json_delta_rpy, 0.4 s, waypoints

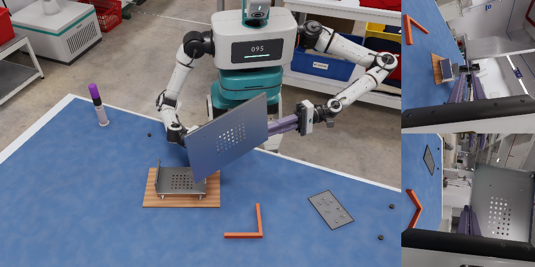R 543 -161 221, 67 73 13, -8 -10 99, 0. L 438 -2 226, 25 -96 -8, -8 -10 99, 18. Base. Camera 1330 -286 1111, -72 3 -70, 8 100 -5

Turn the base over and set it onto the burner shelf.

{"right": {"position": {"x": -0.3, "y": 0.1, "z": 1.0}, "rotation": {"roll": 0.1, "pitch": -0.2, "yaw": 0.0}}, "left": {"position": {"x": 46.4, "y": -87.9, "z": -1.9}, "rotation": {"roll": 0.6, "pitch": 0.1, "yaw": 0.1}}, "base": {"forward": 0.1, "left": 0.0, "turn_left": 0.0}}
